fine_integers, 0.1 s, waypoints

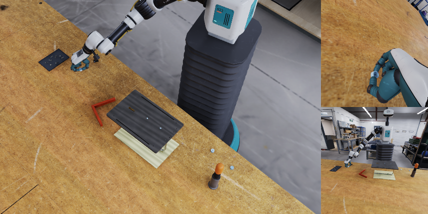R 327 -661 26, 0 1 -100, 73 -69 -1, 5, tips 18 33 106, 18 60 108, 6 45 63, -10 43 56, -22 42 51. Base. Camera 1413 330 1703, -53 -24 -81, -47 88 5
32742,-66103,2630,-28765,-12400,-26,497,1820,3258,10607,1837,6010,10767,609,4500,6268,-989,4282,5593,-2162,4177,5100,0,0,0

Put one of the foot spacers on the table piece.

35933,-60598,6735,-27663,-13715,168,0,1827,3581,10429,1920,5504,10539,611,4420,6331,-1001,4314,5570,-2123,4176,5101,-25,-84,-1
